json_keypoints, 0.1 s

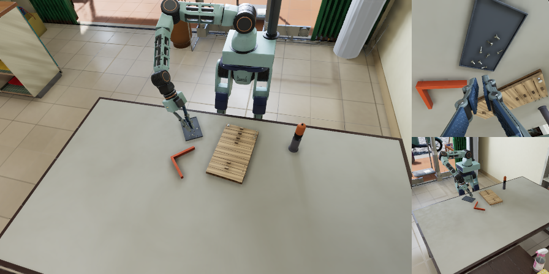R 475 -206 81, 24 44 -87, -88 48 0, 12. Base. Camera 1201 130 1025, -57 -20 -80, -23 97 -8
{"arm": {"points": [446.9, -257.9, 185.4, 489.2, -213.3, 81.1, 461.4, -198.1, 81.2]}, "base": [0.0, 0.0, 0.000]}

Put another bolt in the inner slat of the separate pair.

{"arm": {"points": [459.0, -267.3, 180.1, 493.9, -216.7, 75.8, 463.6, -205.9, 75.9]}, "base": [0.0, -0.1, 0.000]}
